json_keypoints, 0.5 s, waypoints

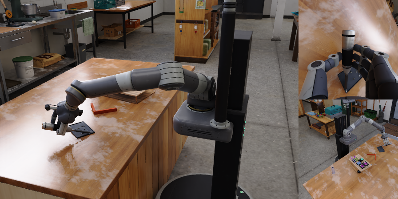R 663 363 72, 59 -17 -79, 42 -76 49, 27, tips 0 -28 176, 30 22 177, 0 22 177, -30 22 178. Base. Camera -206 1396 751, 34 -86 -39, -93 -36 -2
{"arm": {"points": [592.0, 384.0, 166.8, 653.2, 381.3, 61.0, 673.2, 345.3, 84.0], "thumb": [0.0, -28.1, 175.5], "index": [30.3, 22.3, 177.4], "middle": [0.0, 22.3, 177.4], "ring": [-30.3, 22.2, 177.7]}, "base": [0.0, 0.0, 0.000]}

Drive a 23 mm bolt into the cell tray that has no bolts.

{"arm": {"points": [595.7, 390.1, 169.9, 661.5, 379.5, 68.7, 674.6, 354.9, 85.0], "thumb": [0.0, -2.5, 165.9], "index": [30.3, 9.5, 172.6], "middle": [0.0, 8.7, 172.7], "ring": [-30.3, 7.4, 172.8]}}
